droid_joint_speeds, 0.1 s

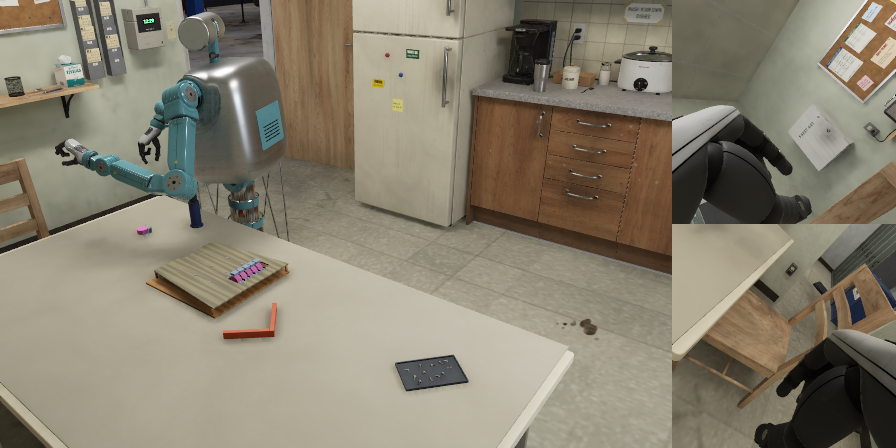R joints 68 32 -83 103 60 -51 8, 452 -23 117, 0 0 -100, 44 90 0, 20, tips 15 22 124, 15 71 126, 6 43 74. L joints -15 30 20 121 32 -6 3, 488 400 261, 88 0 -47, -47 0 -88, 14, tips 15 -26 124, 15 -68 125, 6 -44 74. Torso joints 322. Base. Camera -1151 1868 899, 34 -84 -43, -93 -36 -3

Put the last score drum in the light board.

[0.00, 0.02, 0.00, 0.00, 0.02, 0.02, -0.02, 0.80, 0.000, 0.000, 0.000, 0.000, 0.000, 0.000, 0.000, 0.000, 0.000, 0.02, -0.02, -0.01, 0.02, -0.02, -0.03, -0.01, 0.85, 0.000, 0.000, 0.000, 0.000, 0.000, 0.000, 0.000, 0.000, 0.000, 0.000, -0.014, 0.009, 0.37]
